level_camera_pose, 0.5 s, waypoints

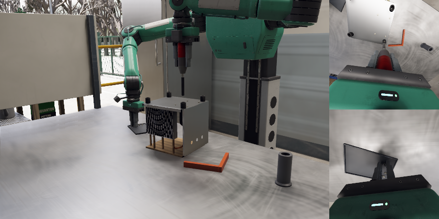R -164 420 1424, -1 100 0, -76 -1 65, 13. L 61 90 1049, 0 100 0, 82 0 -58, 34. Camera 438, -1 24 97, 100 3 0
R459605606499600500424499565013 L515522512500600500582500442034

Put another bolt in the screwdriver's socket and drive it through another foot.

R460603607499600500424499565020 L515522512500600500582500443024
